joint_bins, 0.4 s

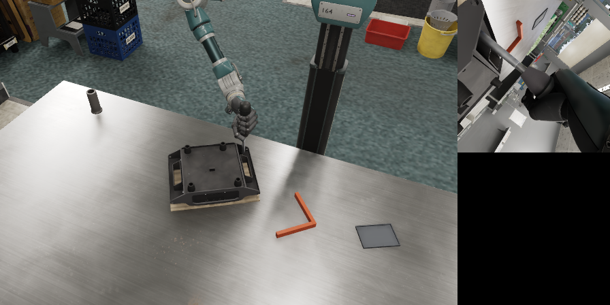R joints 55 66 -113 109 -90 -39 57, 492 -174 180, 99 1 -10, -3 99 -17, 0, tips 36 63 103, 20 34 73, 5 33 72, -8 28 68, -21 28 67. Torso joints 817. Base. Camera 1330 145 1010, -65 -27 -71, -39 92 1

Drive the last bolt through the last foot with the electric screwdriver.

108 116 142 143 207 83 59 0 128 128 128 128 128 128 128 128 128 128 128 128 128 128 128 128 128 128 128
